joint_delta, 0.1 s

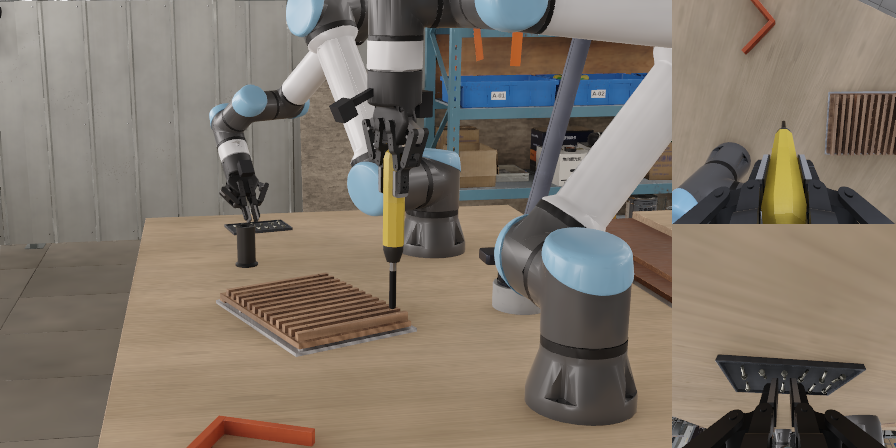R joints -58 30 98 91 82 -170, 446 -722 36, -20 58 -79, -95 -33 0, 12. L joints -4 -38 121 84 90 18, 301 301 303, 0 -1 -100, 37 -93 1, 29. Camera 569 1569 539, -14 -96 -23, -99 15 0

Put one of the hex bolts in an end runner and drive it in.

R500501500502500500500 L500500498499500500490
